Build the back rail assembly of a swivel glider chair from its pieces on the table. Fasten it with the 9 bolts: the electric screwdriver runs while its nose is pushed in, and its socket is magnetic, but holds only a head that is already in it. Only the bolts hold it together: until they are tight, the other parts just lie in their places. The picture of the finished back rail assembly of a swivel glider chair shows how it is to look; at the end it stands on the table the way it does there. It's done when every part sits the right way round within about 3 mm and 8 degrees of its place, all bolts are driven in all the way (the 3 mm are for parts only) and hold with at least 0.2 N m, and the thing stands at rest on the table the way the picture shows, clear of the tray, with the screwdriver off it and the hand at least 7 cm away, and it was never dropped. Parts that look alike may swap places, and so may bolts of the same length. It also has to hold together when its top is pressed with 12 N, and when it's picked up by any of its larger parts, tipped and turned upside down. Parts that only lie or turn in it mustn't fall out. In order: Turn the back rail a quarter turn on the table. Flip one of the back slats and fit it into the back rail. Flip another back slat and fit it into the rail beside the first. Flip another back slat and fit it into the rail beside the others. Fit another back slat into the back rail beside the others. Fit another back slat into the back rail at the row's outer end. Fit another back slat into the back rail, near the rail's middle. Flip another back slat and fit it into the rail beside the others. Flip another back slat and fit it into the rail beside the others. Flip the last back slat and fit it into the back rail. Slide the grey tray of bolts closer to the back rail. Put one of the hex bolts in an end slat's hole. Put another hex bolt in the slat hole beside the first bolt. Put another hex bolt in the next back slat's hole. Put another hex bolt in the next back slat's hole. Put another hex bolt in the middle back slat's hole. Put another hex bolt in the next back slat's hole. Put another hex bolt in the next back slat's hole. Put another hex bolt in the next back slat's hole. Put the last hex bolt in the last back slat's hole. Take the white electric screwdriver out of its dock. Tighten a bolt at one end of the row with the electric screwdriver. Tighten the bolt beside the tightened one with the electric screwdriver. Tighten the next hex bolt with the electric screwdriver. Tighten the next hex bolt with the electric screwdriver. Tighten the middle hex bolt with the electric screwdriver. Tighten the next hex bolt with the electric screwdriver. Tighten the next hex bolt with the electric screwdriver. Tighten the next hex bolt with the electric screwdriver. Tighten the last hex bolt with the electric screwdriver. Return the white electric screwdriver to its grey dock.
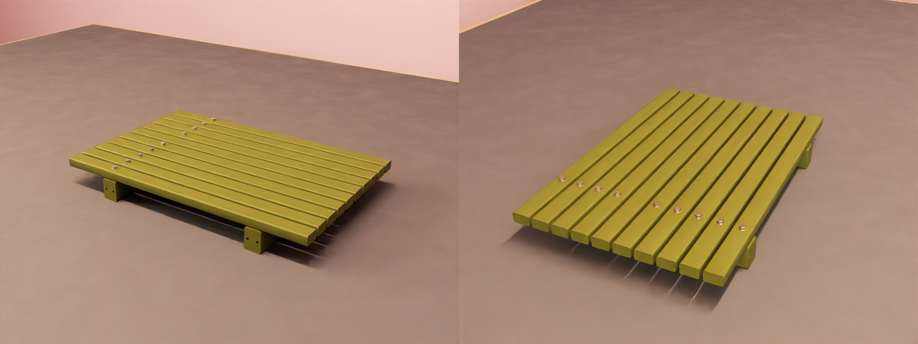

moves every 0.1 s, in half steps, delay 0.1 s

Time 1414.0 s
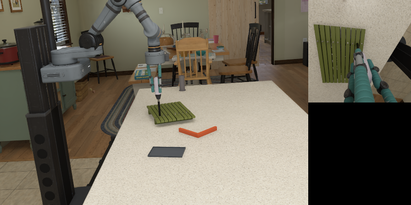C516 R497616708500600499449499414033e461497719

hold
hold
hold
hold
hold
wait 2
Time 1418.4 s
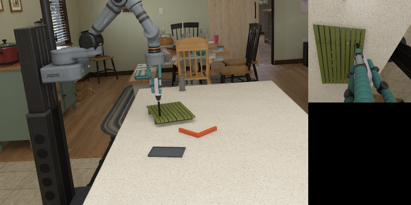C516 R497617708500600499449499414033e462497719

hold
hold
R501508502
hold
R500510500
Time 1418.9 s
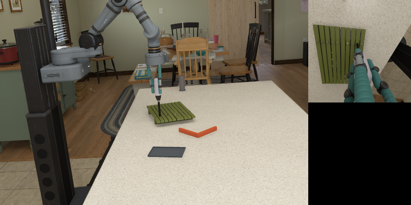C516 R497617708500600499449499414033e462497719

hold
hold
R501510502
hold
R499510503
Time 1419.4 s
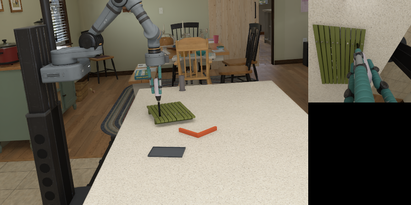C516 R497618708500600499449499414033e462498719

R500512500
hold
hold
hold
hold
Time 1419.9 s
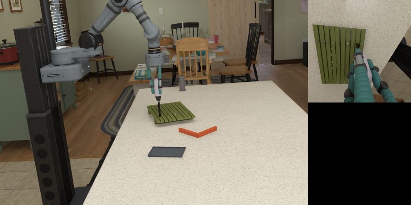C516 R497618708500600500449500414033e462498719

hold
hold
R501512502
hold
hold
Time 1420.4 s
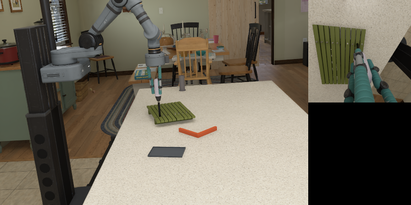C516 R497618708500600499449499414033e462498719

hold
hold
hold
R500512500
hold
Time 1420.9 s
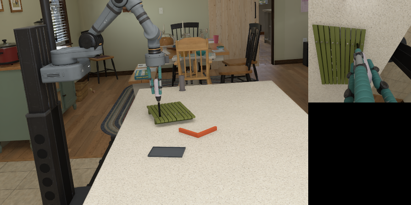C516 R497618708500600499449499414033e462498719

hold
hold
hold
R499512503
hold
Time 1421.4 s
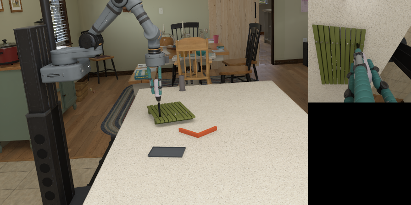C516 R497618708500600499449499414033e462498719

hold
hold
R500512500
hold
hold
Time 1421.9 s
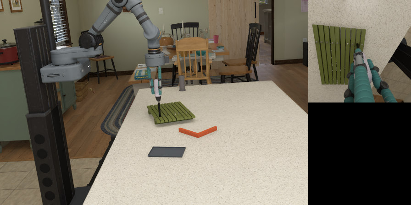C516 R497618708500600499449500414033e462498718

hold
hold
hold
hold
hold
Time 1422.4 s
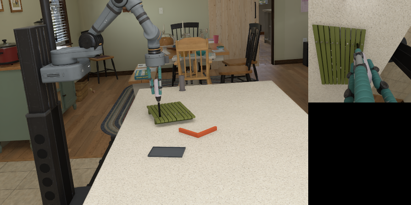C516 R497618708500600500449500414033e462498718

hold
hold
hold
hold
hold
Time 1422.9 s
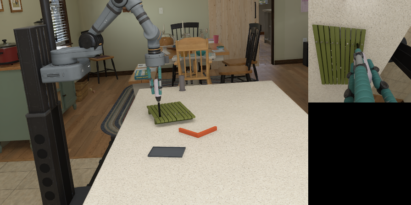C516 R497618708500600500449500414033e462498718

hold
hold
hold
hold
hold
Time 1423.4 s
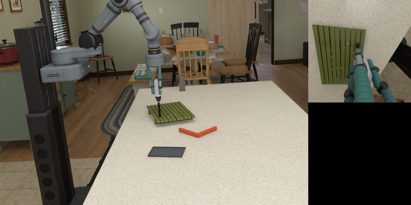C516 R497618708500600500449500414033e462498718

hold
Re508504492
hold
hold
hold
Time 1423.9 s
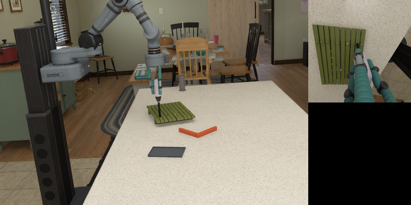C516 R497618708500600500449500414033e463498718

hold
hold
hold
hold
hold
